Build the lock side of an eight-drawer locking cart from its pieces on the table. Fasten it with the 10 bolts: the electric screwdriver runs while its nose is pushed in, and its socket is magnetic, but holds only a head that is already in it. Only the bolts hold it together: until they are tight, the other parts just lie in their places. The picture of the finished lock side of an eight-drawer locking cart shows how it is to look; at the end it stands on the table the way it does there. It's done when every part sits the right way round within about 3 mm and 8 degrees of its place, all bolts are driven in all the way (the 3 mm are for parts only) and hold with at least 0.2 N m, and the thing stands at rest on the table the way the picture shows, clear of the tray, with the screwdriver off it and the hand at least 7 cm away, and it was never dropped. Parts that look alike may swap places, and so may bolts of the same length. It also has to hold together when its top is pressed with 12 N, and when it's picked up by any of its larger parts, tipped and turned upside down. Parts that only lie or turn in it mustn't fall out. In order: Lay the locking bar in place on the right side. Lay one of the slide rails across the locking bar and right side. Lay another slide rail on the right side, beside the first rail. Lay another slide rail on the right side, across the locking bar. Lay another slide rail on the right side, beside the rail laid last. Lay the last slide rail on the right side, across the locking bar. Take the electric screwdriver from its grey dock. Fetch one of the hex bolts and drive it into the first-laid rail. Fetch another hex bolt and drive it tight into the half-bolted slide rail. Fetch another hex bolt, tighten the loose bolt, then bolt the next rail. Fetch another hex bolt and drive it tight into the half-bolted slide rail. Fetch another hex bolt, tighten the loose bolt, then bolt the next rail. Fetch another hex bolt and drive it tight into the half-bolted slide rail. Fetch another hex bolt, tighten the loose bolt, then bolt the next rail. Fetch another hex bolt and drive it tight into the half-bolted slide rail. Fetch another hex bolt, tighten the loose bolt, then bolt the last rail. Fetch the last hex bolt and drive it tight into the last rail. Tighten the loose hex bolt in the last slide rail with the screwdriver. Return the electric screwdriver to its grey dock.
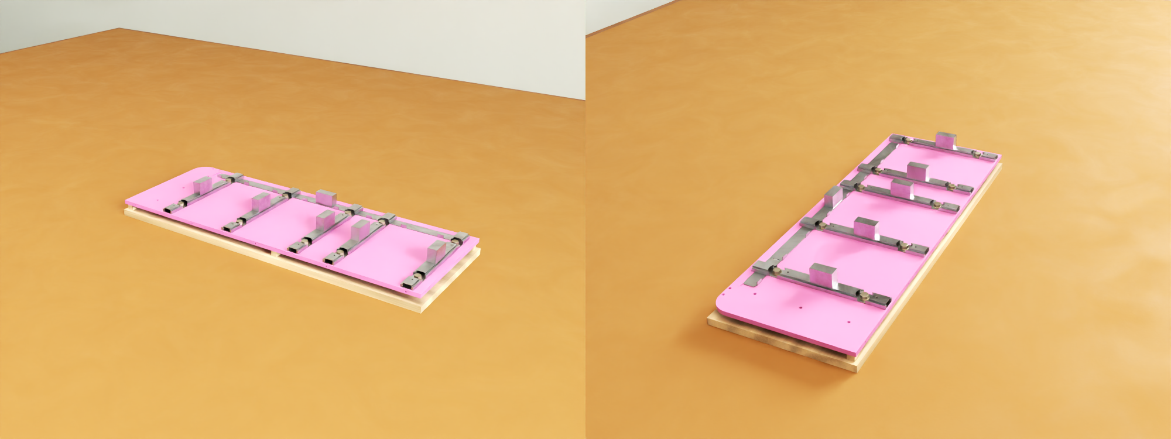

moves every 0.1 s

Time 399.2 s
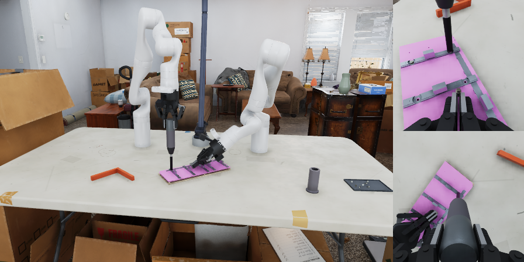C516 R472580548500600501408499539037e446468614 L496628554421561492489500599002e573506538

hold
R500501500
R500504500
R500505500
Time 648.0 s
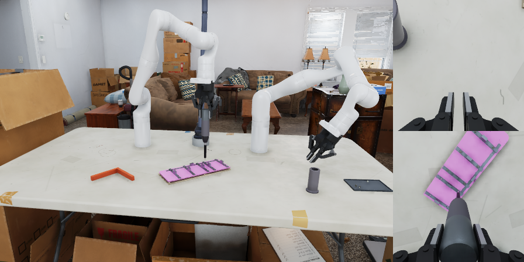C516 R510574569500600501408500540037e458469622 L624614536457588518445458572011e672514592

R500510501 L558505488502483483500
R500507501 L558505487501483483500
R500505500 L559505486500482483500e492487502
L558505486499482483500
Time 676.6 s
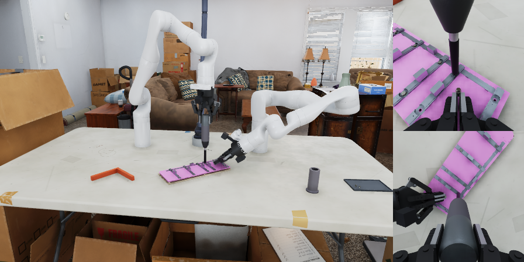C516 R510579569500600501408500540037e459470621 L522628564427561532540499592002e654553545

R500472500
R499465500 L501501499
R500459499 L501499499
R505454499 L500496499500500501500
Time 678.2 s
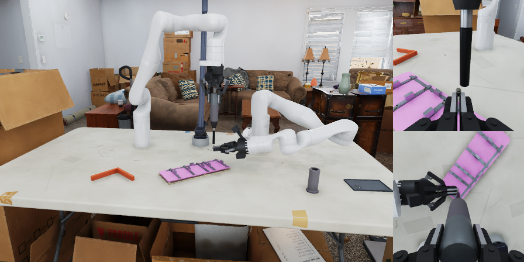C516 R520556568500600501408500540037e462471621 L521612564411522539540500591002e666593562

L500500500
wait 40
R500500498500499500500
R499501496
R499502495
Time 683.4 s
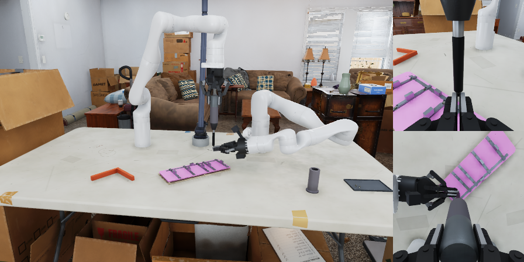C516 R520558566500600501403499525037e462472619 L521611564411523539540500591002e666593562

R501499500500489500500
R501499500500492500500
hold
hold
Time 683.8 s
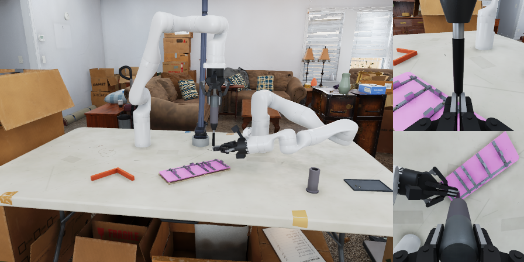C516 R520558566499600501401499514037e462472618 L521611564411523539540500591002e666593562

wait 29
L500501500500500500504
hold
hold
hold
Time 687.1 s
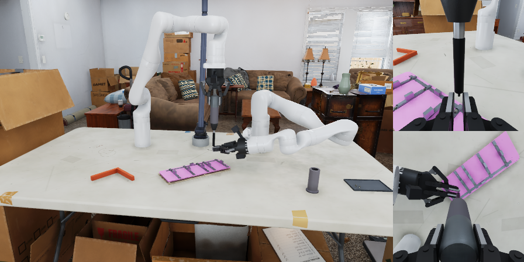C516 R520558566499600501401499514037e462472618 L521612564411523539540500591010e666593562

L503499499
L509498497
L517496492501499499500
L526495489504499496500
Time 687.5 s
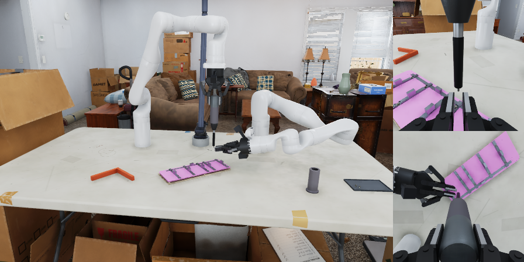C516 R520558566499600501401499514037e462472618 L524611564411523539540500592010e668592564

R500498500 L534496486508497492500
R500496500 L540498485512495487500e518462515
R500495498 L542500486515494483500
R499496496500501500500 L542500486517493481500
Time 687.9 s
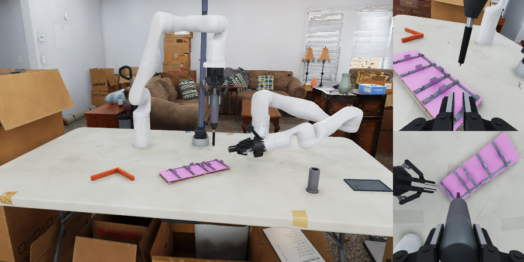C516 R520557566499600501401499514037e461472618 L540610557413532537532479592010e676577571

R499499494500503500500 L541500486518491480500
R499504491500505500500 L540501485517490480500
R499509489500506500500 L539501486517489480512
R499512488500507500500 L538501487516488480500e498448510
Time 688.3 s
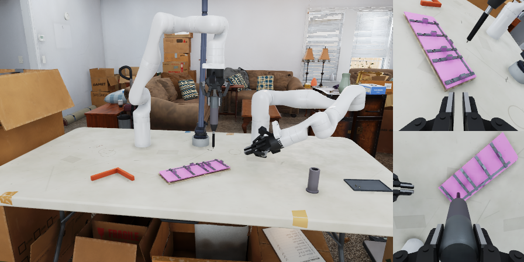C516 R520559563499600501402499520037e463473616 L557610551419547535508450586010e678553575

R499514488500508499500 L539500486515487480500
R499515487500508499500 L540501486515486481500
R498517486500508500500 L540501486515485481500
R499516487500507500500 L540502487514484481500
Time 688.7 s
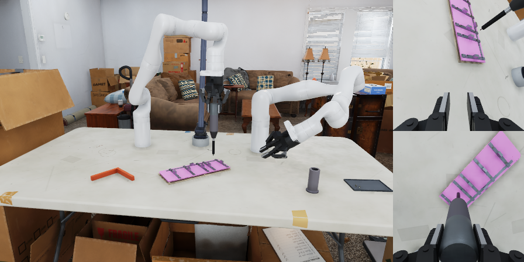C516 R519566557500600501405500531037e465475613 L574611545428562531475435572022e675533579

R499516490500506500500e509506496 L539501487513483482500
R499515492500505500500 L539502487512483482500
R500513495499503500500 L539502487512482482500
R500511496499502500500 L539503487511481482500e484470503
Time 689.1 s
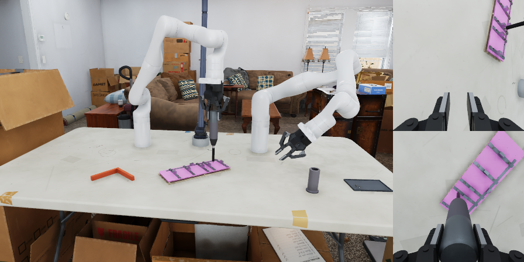C516 R519572554500600501407500538037e468477611 L588611540437573527446434552022e669516582

R500510498 L539504487510480483500
R500508499 L539504486509480483500
R499506500 L539504487509480483500
R500504500 L540504488508479484500
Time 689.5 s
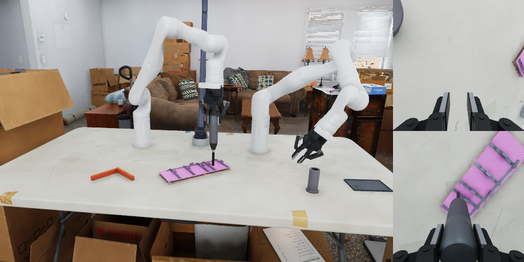C516 R519577553500600501408500539037e468478611 L607613533451585521417447519022e662506583

R500502500 L540504488507478484500
L539504487506477484500
L538504486505477484500e485485498
L539505486504477485500
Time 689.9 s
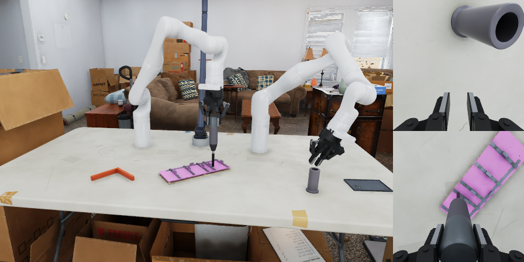C516 R519578553500600501408500539037e468478611 L622615529463591516407464490022e656498582

L538504485503476486500
L539504486502476486500
L539504485501476486500
L539505485500475486500
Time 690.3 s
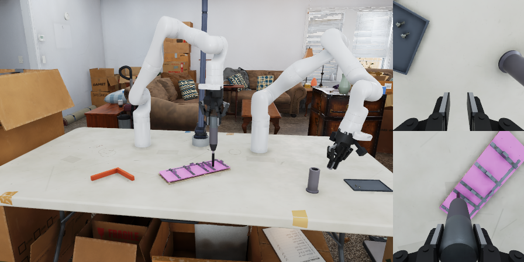C516 R519578553500600501408500539037e468478611 L640617522479597508413486452022e650494580

L538506486499475487500
L537507487498476488500
L534511490498478489500
L528513492497482491500e496502492
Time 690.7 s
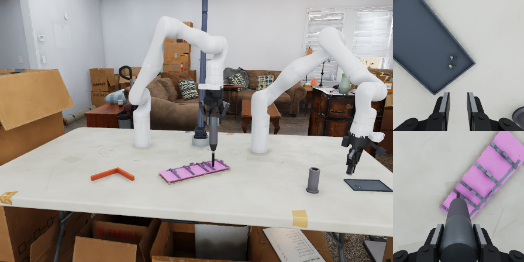C516 R519578553500600500408500539037e468478611 L656620516494600502434498425022e645493576

L519514495498488494500
L509515499499494497500
L501511499
L500506500
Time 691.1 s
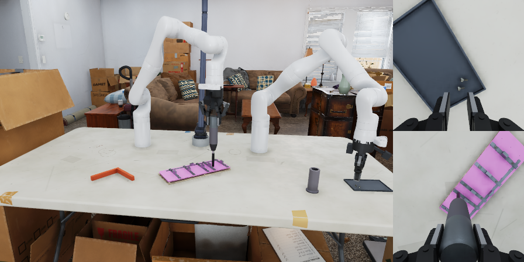C516 R519578553500600501408500539037e468478611 L661626515499600500443499418022e646495574

hold
hold
hold
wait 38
R500500500 L500503500
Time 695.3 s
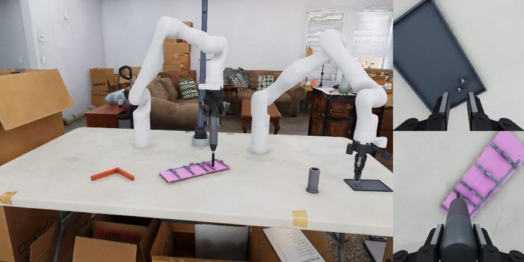C516 R519578553500600501408500539037e468478611 L661626515499600500443499418022e646495573

R500501501 L499508500
R500502501 L499512501
R501502501 L499511501
R501501500 L501508502500500499500
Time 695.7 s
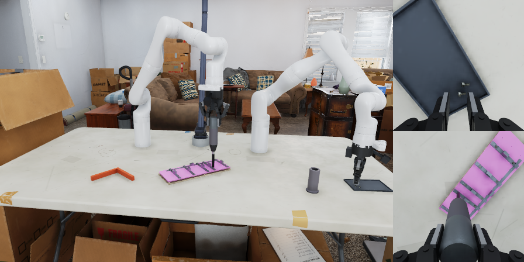C516 R519579553500600501408500539037e469478611 L661629515499600500443499418022e646497572

R500501500 L502506503
L504503505
L506501508
R500499500 L506500509
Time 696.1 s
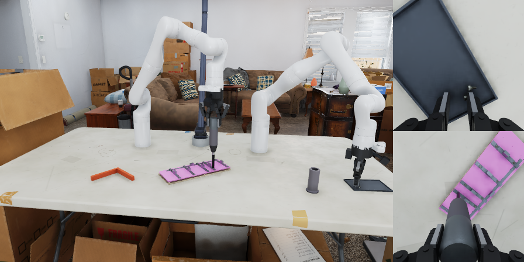C516 R519580553500600501408500539037e469478610 L662631517500600500443500418022e647497572

L507500510
L506498509
L505496507
L500491505
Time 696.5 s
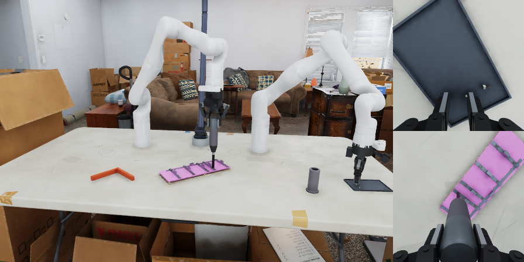C516 R519580553500600501408500539037e469478610 L665631521500600499443500418022e648496575

L493485504500500500488
L489483503
L489487503
L492493504
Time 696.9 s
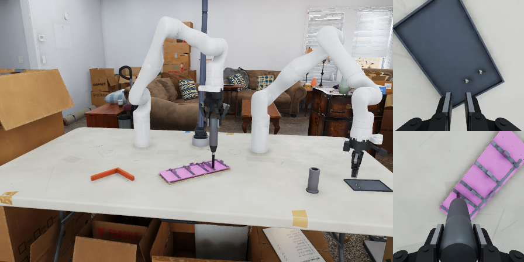C516 R519580553500600501408500539037e469478610 L662625522501600499443500418016e645491578

hold
hold
hold
hold
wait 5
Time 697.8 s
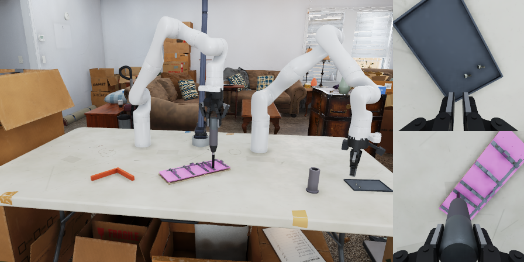C516 R519580553500600501408500539037e469478610 L661624523500600500443500418010e644490579

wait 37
L500500499500499500500
R500499500 L500499499500496500500
R500500500 L500499498500491500504
L501498498500485500500e498499498
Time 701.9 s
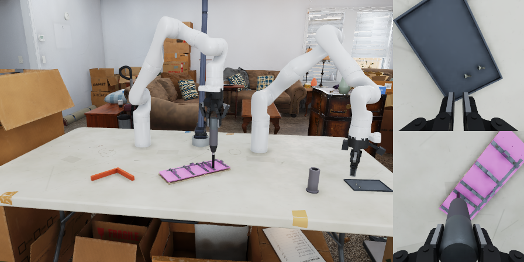C516 R519580553500600500408500539037e469478610 L660624523500600500448500415010e643490578

R499501500 L501497497500479500500
L501497497500475500500
R500501500 L501497496500473500497
L502498497500472500500
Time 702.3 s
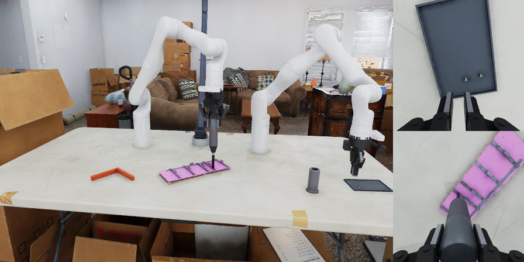C516 R519580553500600501408500539037e469478610 L661623522500600499480500402014e640489576

L501498497500472500500
L501497496500472500500
L501497496500473500500
L501497497500473500500e493499494
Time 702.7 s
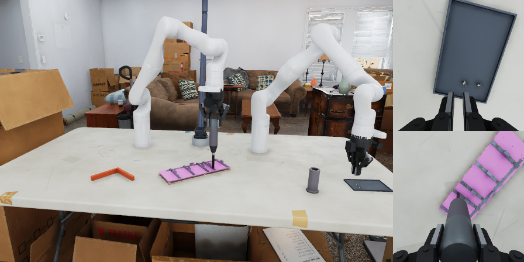C516 R519580553500600501408500539037e469479610 L661622521500600499516499401011e636488572

L500497497500472500500
L501497497500472500500
L501498496500473500500
L502499497501473500500
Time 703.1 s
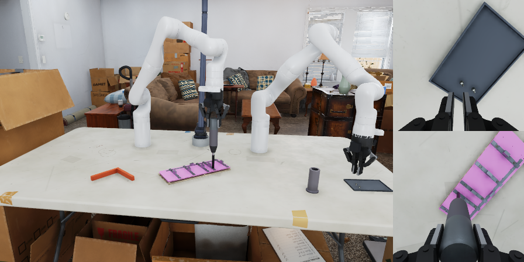C516 R519580553500600501408500539037e469479610 L661621519500600499558499418011e632488570

L500502496500474500500
L500508497500477500500
L500512499500484500500
L500513499500492500500
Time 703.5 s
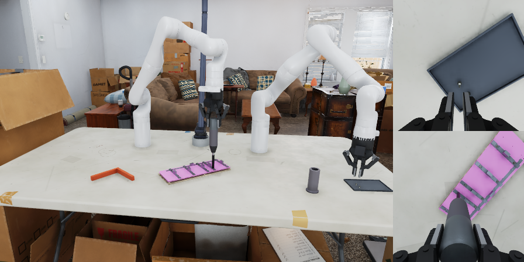C516 R519580553500600501408500539037e469479610 L661623518500600500581499441011e629489565

L501510500
L499506500
hold
L500500500
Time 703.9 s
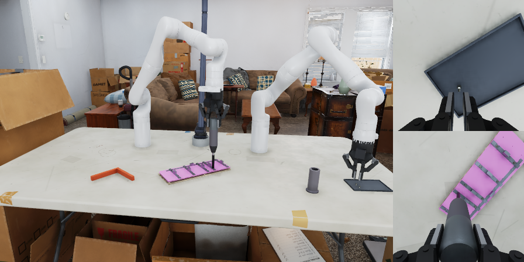C516 R519580553500600501408500539037e469479610 L661626518501600500582499443011e630491564

hold
hold
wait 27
R500502500 L500503500
R500503500 L500507500
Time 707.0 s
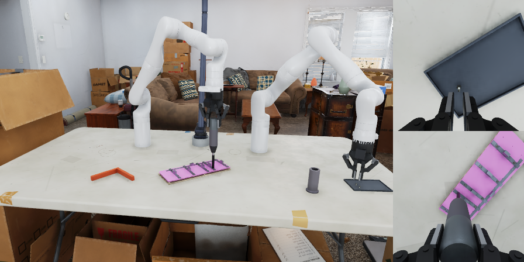C516 R519580553500600501408500539037e469479610 L662626518501600500582499443011e630491564

R500504500 L500511501500501500500e507506497
R500505500 L501513500
R500505500 L501512500500501500500
R500505500 L500509500
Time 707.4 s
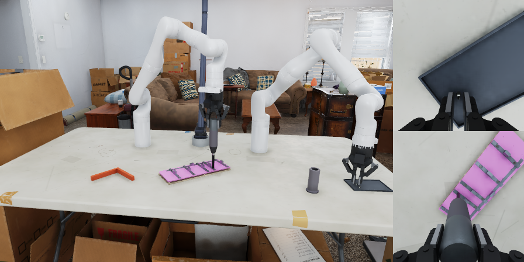C516 R519581553500600501408500539037e469479610 L662630518501600500581499442011e632494562

R500505501 L500504500
L500502500
hold
hold
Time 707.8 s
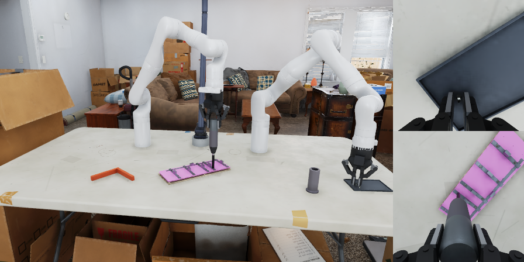C516 R519581553500600500408500539037e469479610 L662632518500600500581500442011e632494562

L500500500500500500496
hold
hold
hold
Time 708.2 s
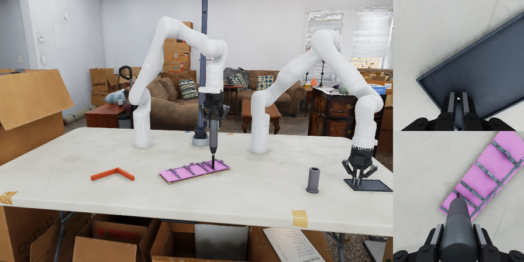C516 R519581553500600500408500539037e469479610 L662632518500600500581500442006e632494562

L501500501
R500505500 L502499502
L504498503
L505499504
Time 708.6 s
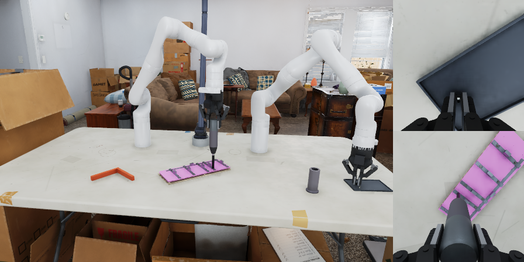C516 R519582553500600500408500539037e469479610 L662632518500600500581500442006e633494562

L505501504
hold
L500501500500500500504
hold
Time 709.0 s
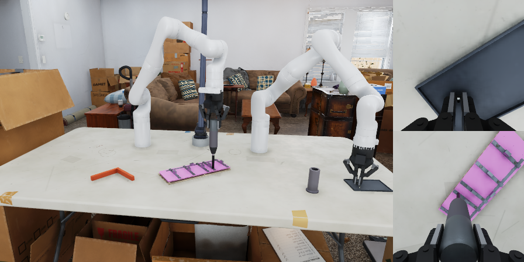C516 R519582553500600501408500539037e469479610 L664632520500600500581500442006e634494563

hold
hold
hold
hold
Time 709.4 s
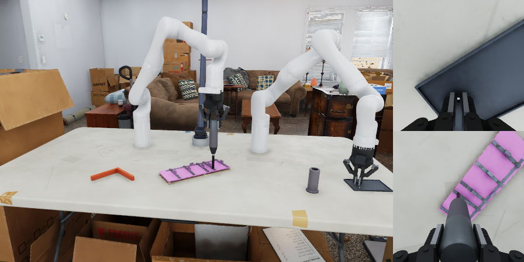C516 R519582553500600500408500539037e469479610 L664632520500600500581499442011e634494563

hold
hold
hold
L498500498
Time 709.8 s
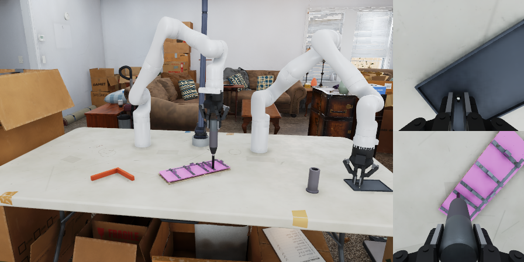C516 R519582553500600500408500539037e469479610 L664632520500600500581499442011e634494563

L497500496
R501504500 L496501495
L497502497
hold
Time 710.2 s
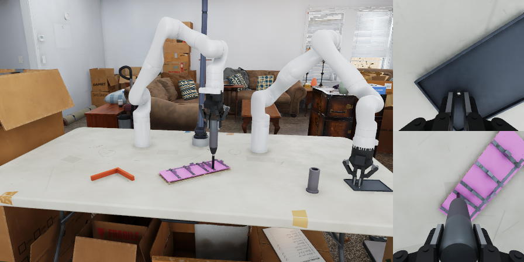C516 R519582553500600501408500539037e469479610 L663632518501600500581499442011e633494562

R500504501 L499501499
hold
hold
hold
hold
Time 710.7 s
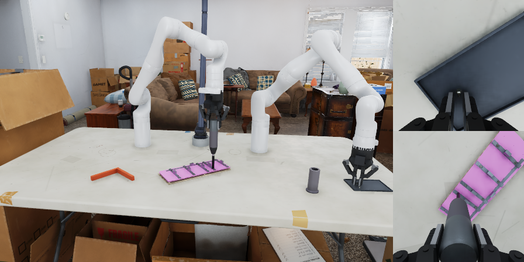C516 R519582553500600500408500539037e469479610 L662632518501600500581499442011e633494562

hold
hold
hold
hold
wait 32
